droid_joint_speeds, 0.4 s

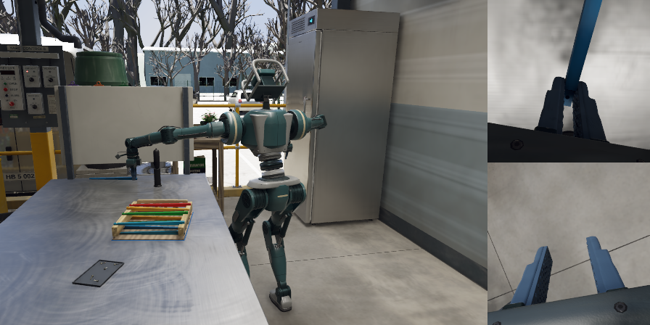R joints 90 66 -113 86 -109 47 58, 548 -451 821, 42 -11 -90, -43 -90 -9, 38. L joints 69 72 -83 45 -84 77 35, 400 674 819, -1 -1 -100, 90 -44 0, 11. Torso joints 360. Base. Camera -1705 984 1387, 88 -43 -22, -44 -90 1

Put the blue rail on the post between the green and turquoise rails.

[0.20, 0.19, 0.20, 0.55, 0.18, 0.12, -0.14, 0.66, 0.23, 0.10, 0.07, 0.13, -0.15, 0.27, 0.05, 1.00, 0.004, 0.000, 0.000, 0.000]
